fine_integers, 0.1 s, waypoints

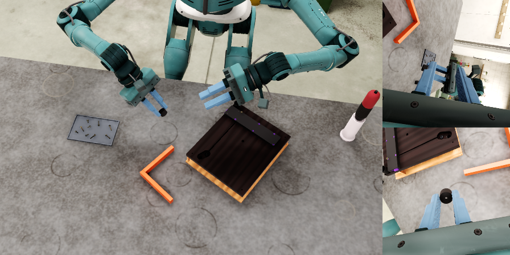R 526 -80 880, 16 59 -79, 84 -50 -20, 21. L 541 61 977, 43 -83 -34, 2 -36 93, 35. Base. Camera 1177 123 1830, -53 -9 -84, -17 99 0
52580,-7953,87984,-22968,-12054,-6007,2115,54149,6089,97688,19123,3216,4208,3458,0,0,0

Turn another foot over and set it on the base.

54201,-4942,91070,-17703,-11788,-9239,916,54371,4304,97446,18260,3190,3586,3458,4,11,2
